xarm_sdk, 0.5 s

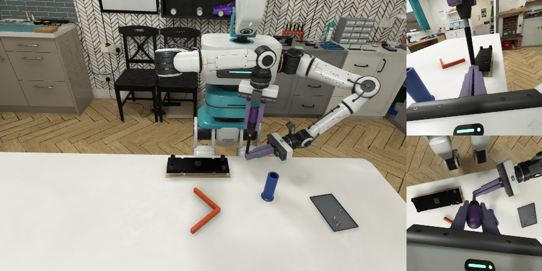R 346 24 226, 0 0 -100, 35 94 0, 31. L 345 33 77, 26 -95 -18, -97 -26 0, 2. Base. Camera 1098 -203 718, -81 5 -58, 3 100 4
right.set_servo_cartesian([346.2, 24.1, 226.2, 179.9, 0.0, 159.6])
right.set_gripper_position(206)
left.set_servo_cartesian([345.2, 33.1, 76.8, -179.1, -79.7, -75.8])
left.set_gripper_position(16)
base.move(0.0, 0.0, 0.0)

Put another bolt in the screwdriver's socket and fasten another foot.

right.set_servo_cartesian([346.6, 24.4, 225.0, 179.8, -0.2, 108.3])
right.set_gripper_position(138)
left.set_servo_cartesian([345.2, 33.1, 78.7, -178.6, -80.1, -76.3])
left.set_gripper_position(0)
